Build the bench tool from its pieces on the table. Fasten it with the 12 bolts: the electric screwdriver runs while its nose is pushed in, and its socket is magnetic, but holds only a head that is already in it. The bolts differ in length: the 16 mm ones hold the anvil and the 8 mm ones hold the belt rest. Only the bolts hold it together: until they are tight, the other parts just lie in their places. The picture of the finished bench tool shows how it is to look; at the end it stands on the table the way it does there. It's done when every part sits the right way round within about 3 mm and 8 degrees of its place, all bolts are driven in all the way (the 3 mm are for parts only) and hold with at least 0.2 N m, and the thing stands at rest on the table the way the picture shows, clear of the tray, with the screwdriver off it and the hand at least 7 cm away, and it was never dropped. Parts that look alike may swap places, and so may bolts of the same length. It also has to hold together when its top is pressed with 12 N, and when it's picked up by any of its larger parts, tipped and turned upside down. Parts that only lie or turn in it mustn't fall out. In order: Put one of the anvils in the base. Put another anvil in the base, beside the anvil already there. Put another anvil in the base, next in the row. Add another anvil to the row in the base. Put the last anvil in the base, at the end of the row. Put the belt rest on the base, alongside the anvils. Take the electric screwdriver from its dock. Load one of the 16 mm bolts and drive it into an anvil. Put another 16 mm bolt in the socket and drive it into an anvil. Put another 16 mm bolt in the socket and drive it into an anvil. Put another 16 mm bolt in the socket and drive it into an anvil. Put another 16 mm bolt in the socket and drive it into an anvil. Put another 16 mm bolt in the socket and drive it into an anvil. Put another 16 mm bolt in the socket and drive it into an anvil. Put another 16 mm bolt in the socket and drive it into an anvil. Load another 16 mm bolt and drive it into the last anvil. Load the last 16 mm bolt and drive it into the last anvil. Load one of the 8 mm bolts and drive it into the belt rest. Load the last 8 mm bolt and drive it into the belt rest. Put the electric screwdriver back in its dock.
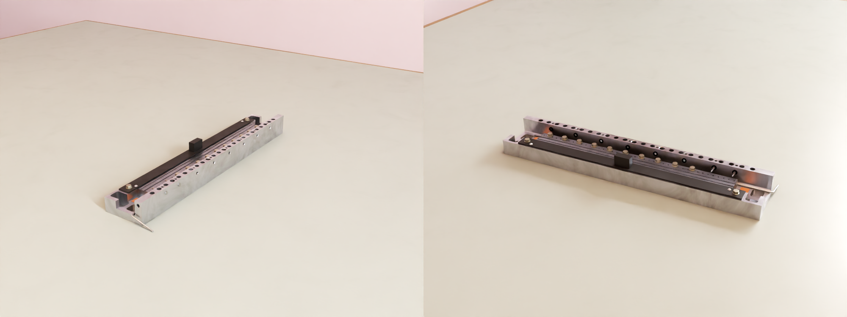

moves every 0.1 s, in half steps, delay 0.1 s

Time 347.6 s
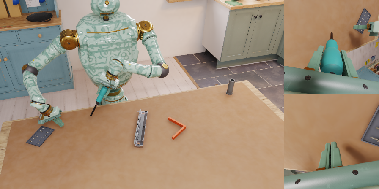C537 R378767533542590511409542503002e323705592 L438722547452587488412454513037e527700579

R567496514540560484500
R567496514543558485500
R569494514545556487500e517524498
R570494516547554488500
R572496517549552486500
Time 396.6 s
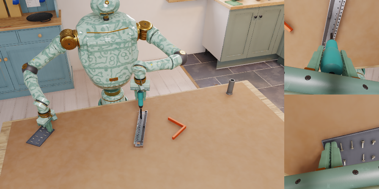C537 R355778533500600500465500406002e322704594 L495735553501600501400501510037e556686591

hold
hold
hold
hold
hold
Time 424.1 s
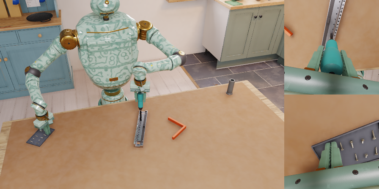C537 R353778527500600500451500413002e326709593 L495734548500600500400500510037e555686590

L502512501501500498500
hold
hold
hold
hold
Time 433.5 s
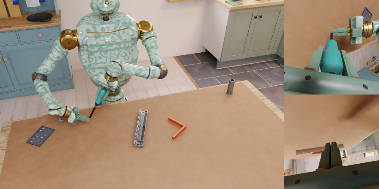C537 R415765542577561519475501597002e335718592 L436726548453587487412454513037e526703580

L498504499
L496504501
L494508500
L494508500
L496508501
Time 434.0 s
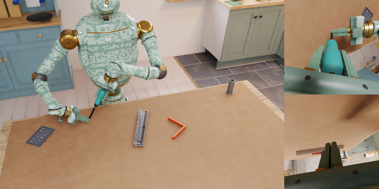C537 R414766542576562519475501597002e335718591 L435727548453587487412454513037e525703580

L496508501
L498506501
hold
L499502502
L500502500
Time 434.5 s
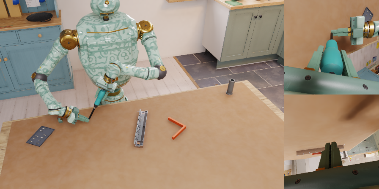C537 R414766542576562519475501597002e335718591 L434728548453587487412454513037e524704580

L499502498
L498500499
L497500503
L499498504
L503496503
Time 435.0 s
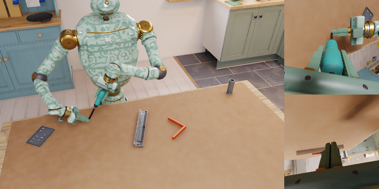C537 R414766542576562519475501597002e335718591 L434728548453587487412454513037e524704580

L503496503
L503496503
hold
L501496502502500501500
hold
hold
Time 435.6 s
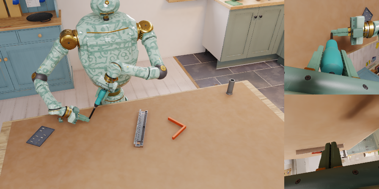C537 R415765542577561519475501597002e335718591 L435727548452587486412454512037e525704581

hold
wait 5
R500500500500500500514
R500500500500500500510 L499498502
hold
hold
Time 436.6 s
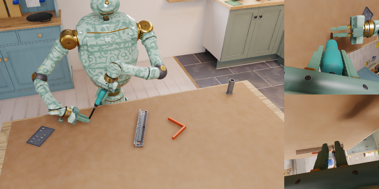C537 R415765542577561520475501597011e335718591 L435728548452587487412454512037e525703581

R499498502 L502496501
R492492500 L508488502
R483486495498498501500 L515476504
R465484491489490503500 L537472501501500496500
R452486487476480504500 L560474499503500488500e538468496
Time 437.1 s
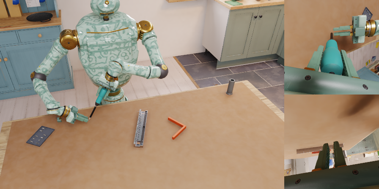C537 R412764541576562519473502596012e334717591 L437725549453587487412454512037e527702580

R446492486461468508500 L586482494505500481500
R444496485450458509504 L606488489507500475500
R442500485447450513500 L617494489507500473500
R442502485447446513500e491490502 L618498492508500471500e556454515
R443504483451444514500 L616498493508500471500
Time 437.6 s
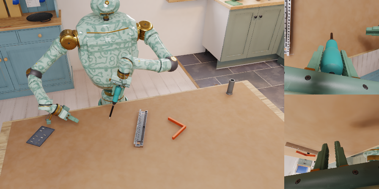C537 R397762537563576517440534572016e328711591 L463722546471596492404472510037e541690581

R443506481453444514500 L612494492508500471500
R441504480455442515500 L614492491508500471500
R441504482459440516500 L612496490508500471500e537464518
R443504483462438519503 L580512494505500481500
R444506483466436520500e501498498 L540530496503500490500
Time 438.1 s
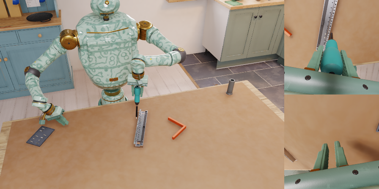C537 R381764532544589511411543512016e326708591 L493721544497600499400497509037e553679585

R444506483468434518500 L513532497
R445506481470432519497 L502524499
R445504481474432520500 L500512500
R444500479478432521500e500498494
R441498480482430522500
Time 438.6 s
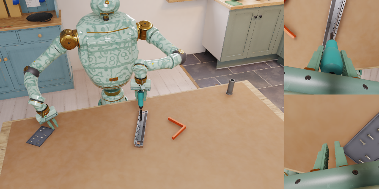C537 R366765526522597506419521446016e326707590 L496728543499600500400499509037e553683587

R442500485484432523500 L499496502501500498500
R448508486486438521500
R456518488491446520500e508510502
R473524493494466513500
R490524499
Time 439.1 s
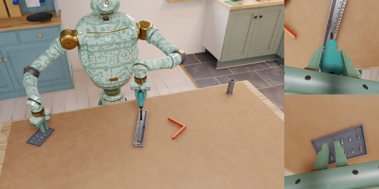C537 R352768522501600500460501409016e326707590 L496728544500600500400500509037e553682587

R499516502
hold
R502500501
hold
hold
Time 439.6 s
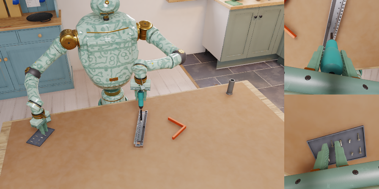C537 R352771522500600500461500408016e327709590 L496728544500600500400500509037e553682587

hold
hold
hold
hold
hold
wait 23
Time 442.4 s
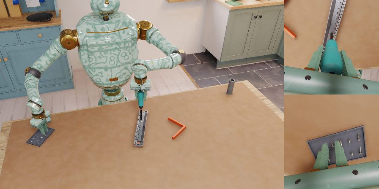C537 R352771522500600500461500408016e327709590 L496728544500600500400500509037e553682587

hold
L498498499
L496502499
L494504498
L494502498
hold
L499500502
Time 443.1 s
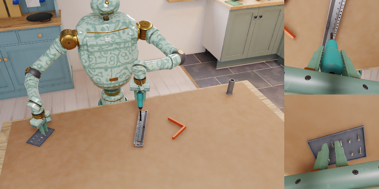C537 R352771522500600500461500408016e327709590 L495729543500600500400500509037e552683586

L499502502
hold
L500500500
L502500501
L501502502
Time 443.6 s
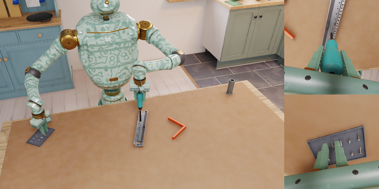C537 R352771522500600500461500408016e327709590 L494730543500600500400500509037e552684586

L499504502
L500506500
L500504500
L499502502
L499500502
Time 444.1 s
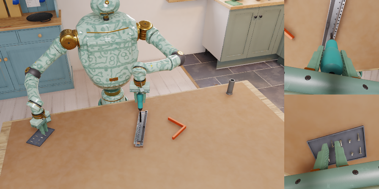C537 R352771522500600500461500408016e327709590 L494732543500600500400500509037e552685587

hold
hold
hold
R499500502500500500497
R499504502 L499502502
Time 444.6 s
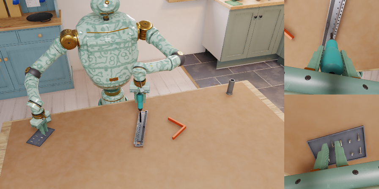C537 R352771522500600500461500408016e327709590 L494732543500600500400500509037e552685587

R499510502 L499508502
R499518502 L500510500
R499522502 L500514500
R500520500500502500500
R500518500
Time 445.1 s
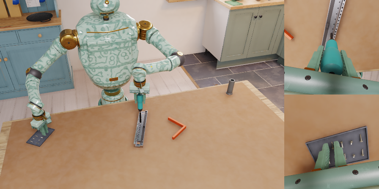C537 R351774522501600500461500408013e328710591 L494733543500600500400500509037e552686587

R500514500
R500510500 L499510502
R500506500
hold
R501502498
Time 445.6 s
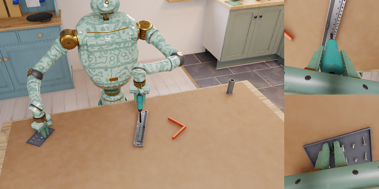C537 R351778522500600500460500408013e330712591 L494733543500600500400500509037e552686587

R501502498500500500497
R501502498500500500506
R501502498500500500505 L502510501
hold
L499510502
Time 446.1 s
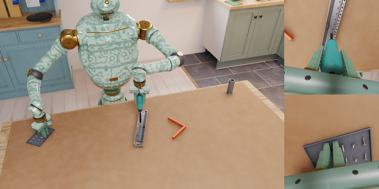C537 R351778522500600500460500408006e330712591 L494734543500600500400500509037e552686587

L499510502
hold
R500502500500500500497
hold
L499510502
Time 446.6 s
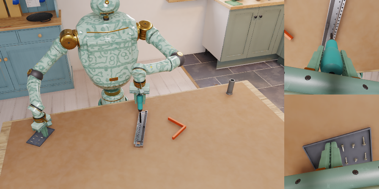C537 R351778522500600500460500408002e330712591 L494734543500600500400500509037e552686587

hold
R500502500500500500497 L502510501
L502510501
L501510502
R500502500500500500504
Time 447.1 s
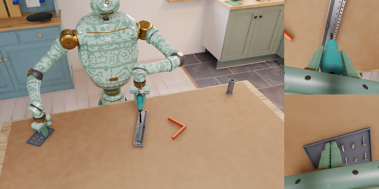C537 R351778522500600500460500408002e330712591 L494734543500600500400500509037e552686587

L501512502
hold
hold
L500512500
hold
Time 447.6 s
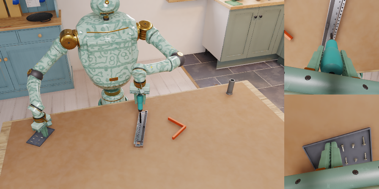C537 R351778522500600500460500408002e330712591 L494734543500600500400500509037e552687588

L499512502
hold
L499512502
hold
hold
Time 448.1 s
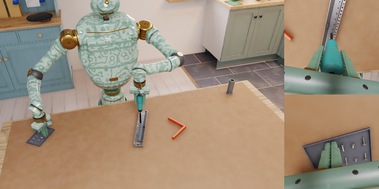C537 R351778522500600500460500408002e330712591 L494734543500600500400500509037e552687587

hold
hold
hold
hold
hold
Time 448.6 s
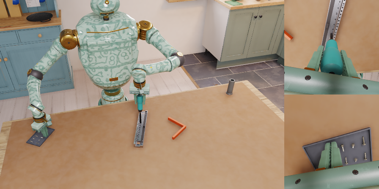C537 R351778522500600500460500408002e330712591 L494735543500600500400500509037e552687587

hold
hold
hold
hold
hold
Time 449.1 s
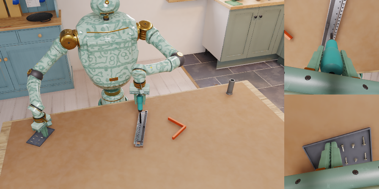C537 R351778522500600500460500408002e330712591 L494735543500600500400500508037e552687587

hold
hold
hold
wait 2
R502494501
R502480501 L500504500
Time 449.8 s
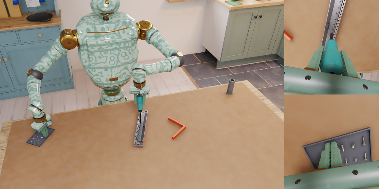C537 R351778522500600500460500408002e330712591 L494735543500600500400500509037e552687587

R504462501501506498500 L500498500
R512448503501514496500 L499494502
R527454509504530491500e488486497 L499488502
R547474517509550482500 L501480502
R558490522514562477500 L497462503
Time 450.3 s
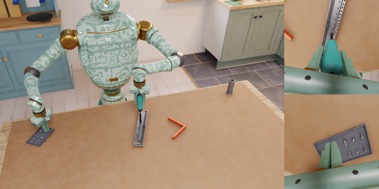C537 R356768524506600501445504416002e326708590 L494733543500600500400500509037e552686587

R562496523516566477500 L493450504499500502500
R563498521518566478500 L473456507498500508500e496484493
R563498519522566479500 L446470508496500515500
R561498518524564479500e510514503 L430480508495500519500
R559498518525562482500 L423484509494500521500
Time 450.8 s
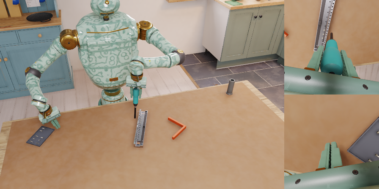C537 R373767529528596508411529466002e327709590 L486723545492600498401492509037e551681585

R559498520529562483500 L421488508494500521500
R559498520534562482500 L422488506494500521500
R559498520536560483500e511516505 L421488508494500521500e468532489
R557494519538558483500 L421490510494500523500
R556494521539556486500 L419488508492500523500
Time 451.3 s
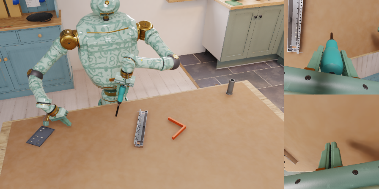C537 R389766534549586513415544530002e329712591 L465720547473596493404474510037e544687581

R556494521543556487500 L420484506492500523500
R555494519545554485500 L420484506494500521500
R556496517547550486500e515518504 L422490506494500521500e455536496
R557496517549548486500 L434500505495500517500
R559496520553546489500 L454514500497500512500
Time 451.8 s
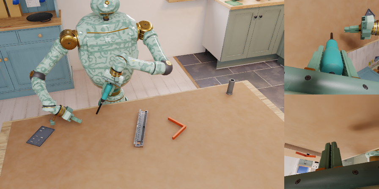C537 R404765539567572518449528582002e332715592 L444718548455588488411456512037e533695579

R551496518546540491500 L473520499
R538498512535528493500 L486518498
R521498508520516495500 L494510498
L498502499
R502500501
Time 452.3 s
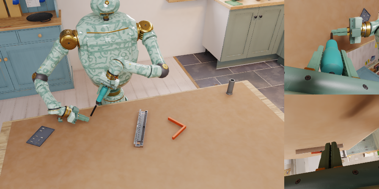C537 R414765542577561520475501597002e335718592 L438722547452587487412453512037e528701580

R500500500500500500500
hold
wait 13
L499500502
L496504501
L489510501
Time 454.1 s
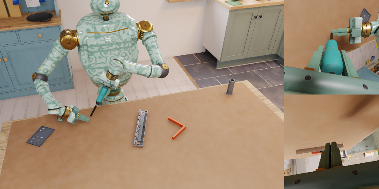C537 R414765542577561520475501597002e335719592 L438722547452587487412453513037e528701580

L489514503
L491514504
R499498502 L493508502
L496504501
L496504501
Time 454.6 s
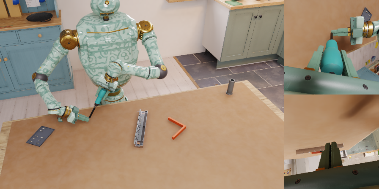C537 R414765542577561520475501597002e335718592 L435726548452587487412453513037e525703580

L496504501
L496506501
L494508498
L494508498
L496508501
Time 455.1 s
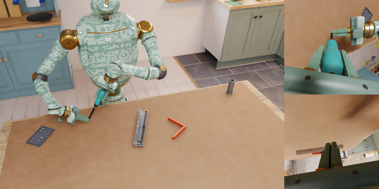C537 R414765542576562519475501597002e335718592 L434727547452587487412453513037e524704580

hold
hold
hold
R504494501 L501502498
hold
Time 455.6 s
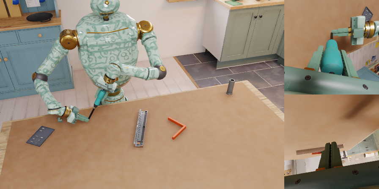C537 R414765542576562519475501597002e335718592 L434728548452587488412453513037e524704580

L499502498
L496502499
L496500501
L499498502
L503496503
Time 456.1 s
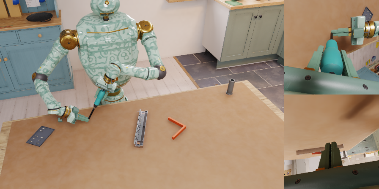C537 R414765542576562519475501597002e335718592 L434728548452587488412454512037e524704580

L503496503
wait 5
L499498502
L500496500
L502496501
L502496501
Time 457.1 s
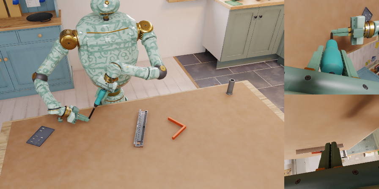C537 R414765542577561520475501597002e335718592 L435727548452587487412453513037e525704580

L501494502
hold
hold
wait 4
L500498500
hold
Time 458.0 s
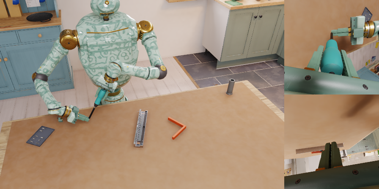C537 R414764542577561520475501597002e335718592 L435727548452587487412453512037e525703580

hold
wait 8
R502500501500500500514 L500496500
R502500501500500500509
R499500502
L500498500
